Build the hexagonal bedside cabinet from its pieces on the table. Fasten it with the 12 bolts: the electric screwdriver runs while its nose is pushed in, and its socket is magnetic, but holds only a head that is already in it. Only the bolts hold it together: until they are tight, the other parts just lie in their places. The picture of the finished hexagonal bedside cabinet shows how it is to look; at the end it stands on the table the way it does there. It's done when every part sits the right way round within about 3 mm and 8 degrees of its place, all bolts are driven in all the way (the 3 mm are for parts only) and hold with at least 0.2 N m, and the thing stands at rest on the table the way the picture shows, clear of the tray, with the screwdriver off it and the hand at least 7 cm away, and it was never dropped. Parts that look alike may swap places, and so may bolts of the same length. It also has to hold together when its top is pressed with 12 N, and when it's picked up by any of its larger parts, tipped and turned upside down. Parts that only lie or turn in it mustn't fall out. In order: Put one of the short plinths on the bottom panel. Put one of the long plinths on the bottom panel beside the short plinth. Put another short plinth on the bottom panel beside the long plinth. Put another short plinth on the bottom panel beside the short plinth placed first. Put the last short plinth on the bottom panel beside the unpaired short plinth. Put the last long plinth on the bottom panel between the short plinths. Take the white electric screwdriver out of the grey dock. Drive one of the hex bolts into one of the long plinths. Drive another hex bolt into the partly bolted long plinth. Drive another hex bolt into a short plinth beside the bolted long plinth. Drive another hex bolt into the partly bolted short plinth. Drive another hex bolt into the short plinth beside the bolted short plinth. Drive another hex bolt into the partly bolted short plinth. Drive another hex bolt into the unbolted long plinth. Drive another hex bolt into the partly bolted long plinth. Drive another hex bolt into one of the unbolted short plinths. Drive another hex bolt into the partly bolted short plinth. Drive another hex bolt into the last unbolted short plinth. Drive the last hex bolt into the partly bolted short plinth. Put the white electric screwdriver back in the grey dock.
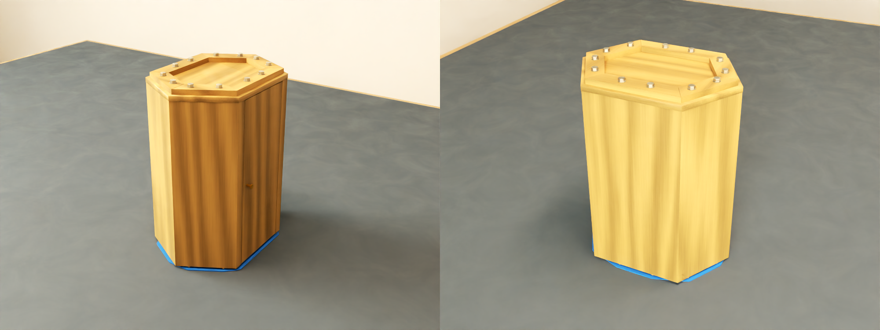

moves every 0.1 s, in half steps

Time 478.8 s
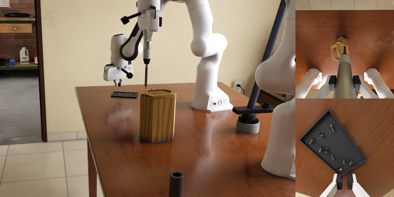C517 R461646778501600498432499426008e536510761 L500555627499600500475500597031e610495576

R495544509
R498530502
R498514498
R500506498
hold
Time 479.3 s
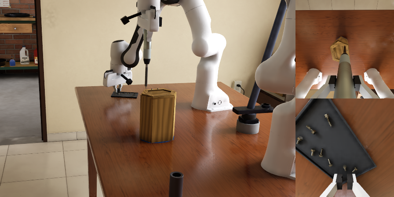C517 R460653779499600500433500426008e532514762 L501555627499600500475500597031e610495576

hold
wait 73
R500502500
R498506500500498500500 L500500500
R498510500 L500502500
R500510498 L500504500
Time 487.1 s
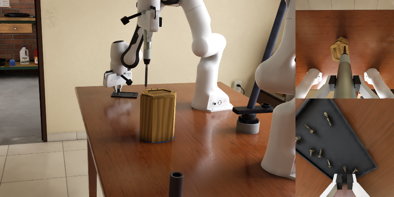C517 R460654779499600500434500425008e531515762 L501556627499600500475500597031e610495576

R500508498 L500504500
R500506500 L500506500
R500504502 L500506500
R500504500 L500506500
L498504498
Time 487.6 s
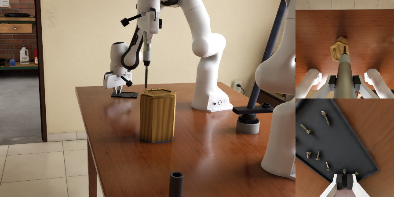C517 R460656779499600500434500425008e530516763 L501557626499600500475500597031e610495577

R500502500
R502502502
hold
hold
hold
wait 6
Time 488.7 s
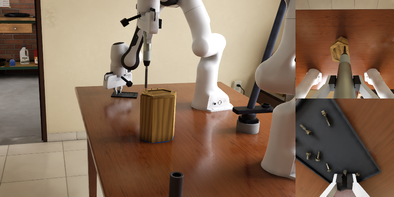C517 R460656779499600500434500425008e530516763 L500557626500600500475500597031e610495577

L500500500
L500496500
L500494498
hold
L500498500
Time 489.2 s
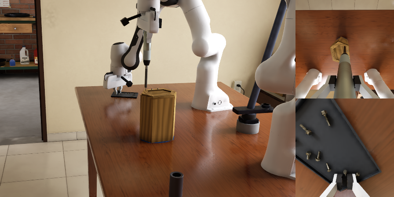C517 R460656779499600500434500425008e530516763 L500557626499600500475500597031e610495576

L500500502
L500502502
L500504502
L500504500
hold
hold
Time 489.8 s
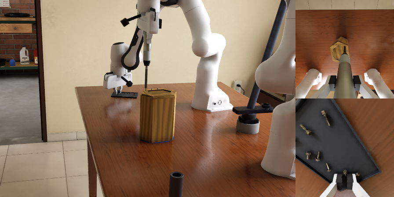C517 R460656779499600500434500425008e530516763 L500557626499600500475500597031e610495577

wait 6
L500502500
L500496498
L500492498
L500494500
hold
L498500502
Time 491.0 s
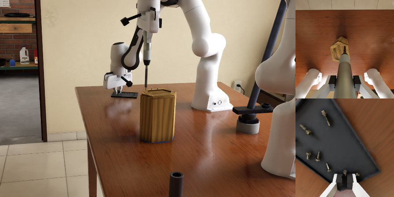C517 R460656779499600500434500425008e530516763 L500557626499600500475500597031e610495576

L498502500
L500504500
L498504498
hold
hold
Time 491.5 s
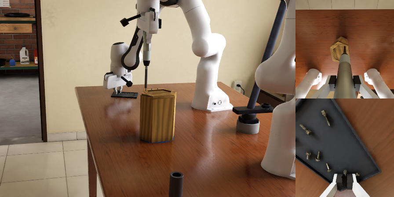C517 R460656779499600500434500425008e530516763 L500557626500600500475500597031e610496578

L500504500
hold
hold
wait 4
L500500500
L500496500
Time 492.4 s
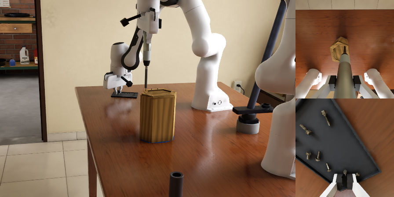C517 R460656779499600500434500425008e530516763 L500557626499600500475500597031e610496578

L500494500
hold
hold
L500500502
L498502502
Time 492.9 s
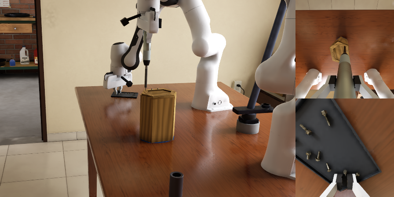C517 R460656779499600500434500425008e530516763 L500557627499600500475500597031e610495577

L498504500
L500504498
L500504500
L500504500
hold
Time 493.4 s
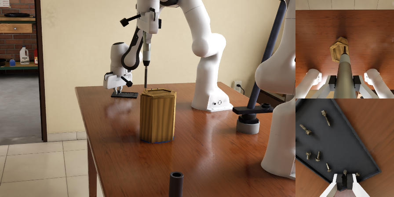C517 R460656779499600500434500425008e530516763 L500557627499600500475500597031e610496578

hold
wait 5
L500498500
L500492500
L500488500
L500486500
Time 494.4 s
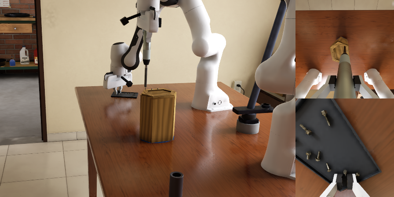C517 R460656779499600500434500425008e530516763 L500556626499600500475500597031e610496578

L500490500
hold
hold
hold
hold
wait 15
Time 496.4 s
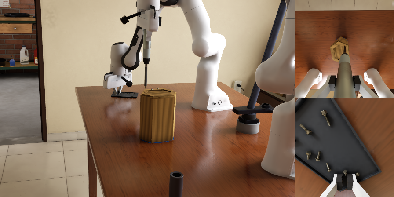C517 R460656779499600500434500425008e530516763 L500555627499600500475500597031e610496578

hold
hold
hold
hold
hold
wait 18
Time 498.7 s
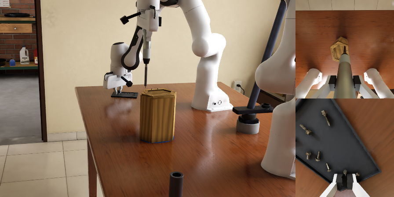C517 R460656779499600500434500425008e530516763 L500555627499600500475500597031e610496578

hold
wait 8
L504500500
L504504500e504498496
L502506498e507500507
L502506500
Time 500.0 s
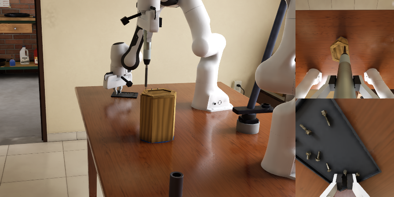C517 R460656779499600500434500425008e530516763 L501556626499600500475500597031e611495578

L500506500
L498506502
L498506502
hold
hold
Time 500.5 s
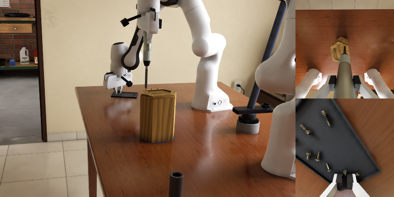C517 R460656779499600500434500425008e530516763 L500557627499600500475500597031e611496579

L500504500
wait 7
L500502500
L500498500
L500494500
hold
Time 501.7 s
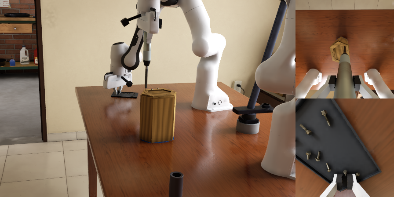C517 R460656779499600500434500425008e530516763 L501557627499600500475500597031e611496579

L498496502
hold
L500500500
L500504498
L500504500
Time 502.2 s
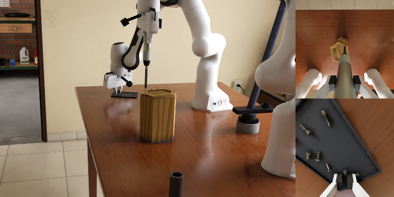C517 R460656779499600500434500425008e530516763 L500557627499600500475500597031e611496579

hold
hold
L500504500
hold
hold
L500502500
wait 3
L500498500
L500492500
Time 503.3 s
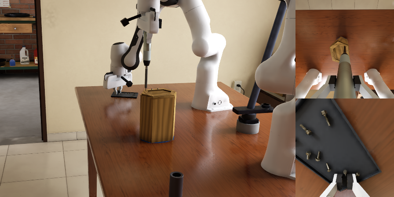C517 R460656779499600500434500425008e530516763 L500557627499600500475500597031e611496579

L498492498
hold
L500500498
L500502498
L500504498
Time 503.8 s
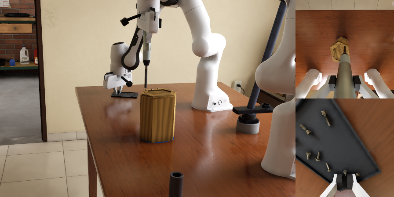C517 R460656779499600500434500425008e530516763 L500557626499600500475500597031e611496579

L500504500
L500502502
hold
hold
L500502500
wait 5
L500500500
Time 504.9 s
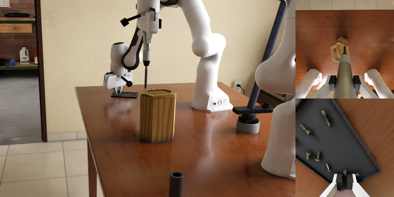C517 R460656779499600500434500425008e530516763 L500557626499600500475500597031e611496579

L502494500
L502492500
hold
L500498502
hold
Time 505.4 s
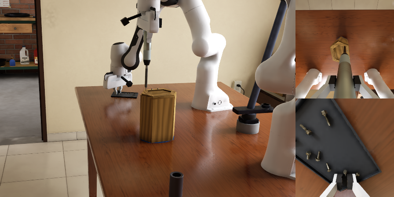C517 R460656779499600500434500425008e530516763 L501557626499600500475500597031e611496578

L500502500
L498504498
L498504500
L500502500
hold
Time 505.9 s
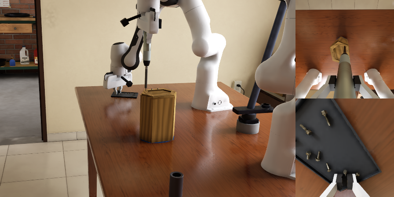C517 R460656779499600500434500425008e530516763 L500557626499600500475500597031e611496579

hold
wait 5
L500500500
L500494500
L500490500
L498484500
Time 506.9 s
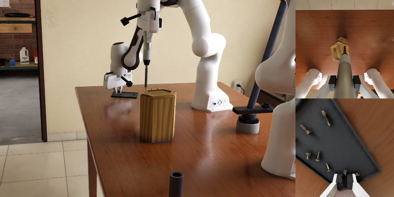C517 R460656779499600500434500425008e530516763 L500556626499600500475500597031e611496578

L498486500
hold
L500496500
hold
hold
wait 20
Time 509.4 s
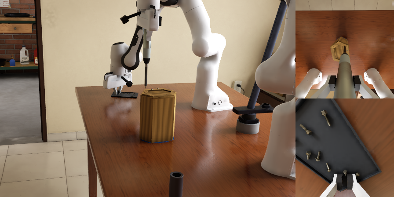C517 R460656779499600500434500425008e530516763 L500555626499600500475500597031e611496579

hold
hold
hold
hold
hold
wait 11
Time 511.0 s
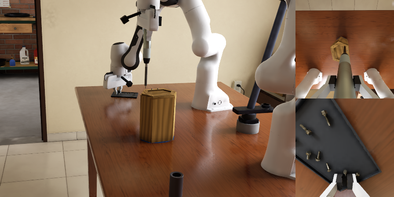C517 R460656779499600500434500425008e530516763 L500555626499600500475500597031e611496579

hold
hold
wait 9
L500500502
L500502502
L500504500
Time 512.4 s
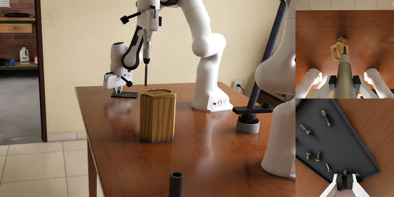C517 R460656779499600500434500425008e530516763 L500555626499600500475500597031e611496579

L500504500
L500504500
L500506500
L498508498
L500508500
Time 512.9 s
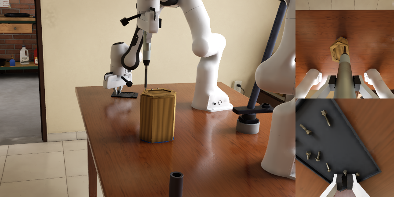C517 R460656779499600500434500425008e530516763 L500557626499600500475500597031e611496579

hold
hold
hold
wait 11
R500500500500500500497
L500502500
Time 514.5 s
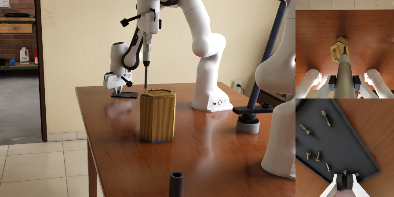C517 R460656779499600500434500425008e530516763 L500558626499600500475500597031e611496579

L500506500
L500508502
L500508502
L500508500
L502508500
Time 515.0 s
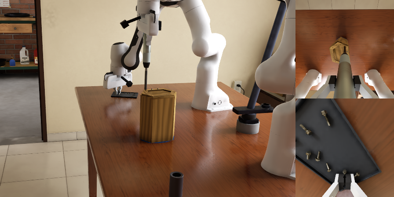C517 R460656779499600500434500425002e530516763 L500559627499600500475500597031e611496580

hold
L502506500
L500506500
hold
hold
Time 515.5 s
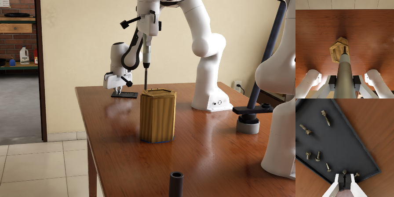C517 R460656779499600500434500425002e530516763 L500560626499600500475500597031e611496580

L500508502
R500494500
R500486500 L500506500
R502470496
R503458490498500498500 L500508500
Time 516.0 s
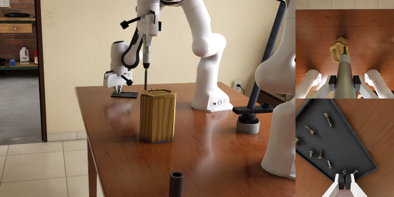C517 R461654779499600500434500425002e532514762 L500560627499600500475500597031e611496580

R510446475490504497500
R518442458479508494500 L502506502
R524440437471510491500e552464493
R530444421467512489500
R533448412467512487500
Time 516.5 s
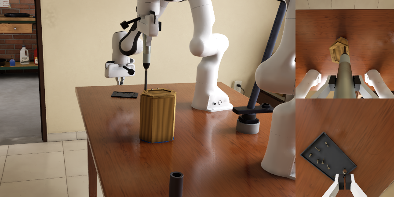C517 R465640768503599485429491430002e543505758 L500560627499600500475500597031e611496580

R537452406464512485500
R537456404464512485500 L502506500
R535456406464512485500
R535458406466512483500 L502506500
R535462408466510481500 L500508502
